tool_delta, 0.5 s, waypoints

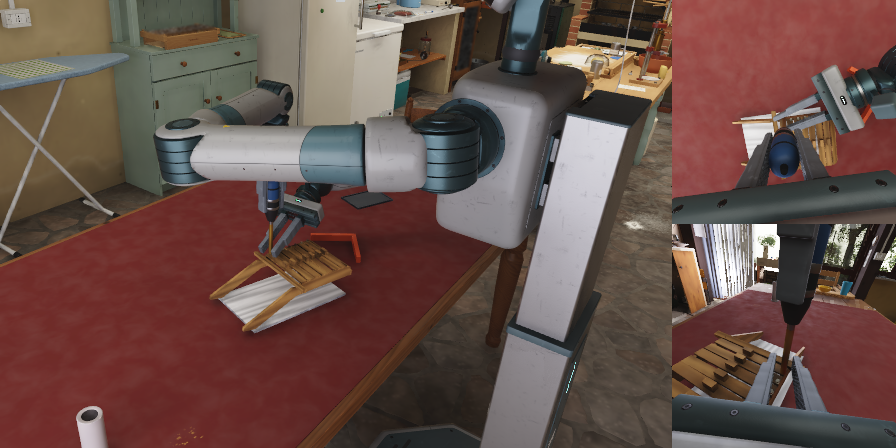R -118 736 1265, -44 40 -80, -87 1 49, 27. L -116 615 1271, -1 100 0, 77 0 64, 36. Camera 1594, 3 46 89, 100 -6 0

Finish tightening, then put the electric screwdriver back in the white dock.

R496500501500499500500 L500500504500501500464
